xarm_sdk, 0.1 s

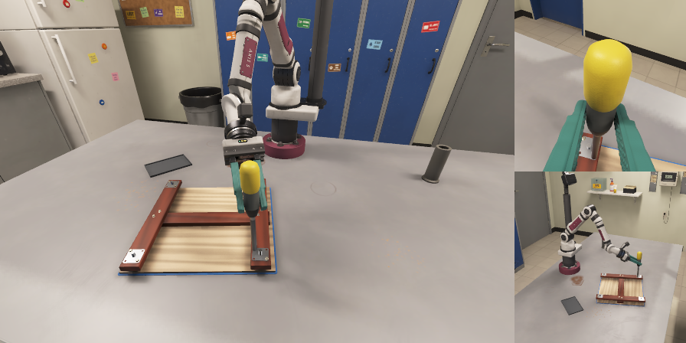R 549 47 158, 78 39 -49, 44 -90 -2, 29. Camera 867 158 434, -81 -26 -52, -29 96 -2
arm.set_servo_cartesian([548.6, 46.6, 157.7, -178.2, -60.9, 24.4])
arm.set_gripper_position(310)

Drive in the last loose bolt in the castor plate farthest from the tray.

arm.set_servo_cartesian([548.5, 46.2, 154.9, -179.2, -60.5, 25.2])
arm.set_gripper_position(0)
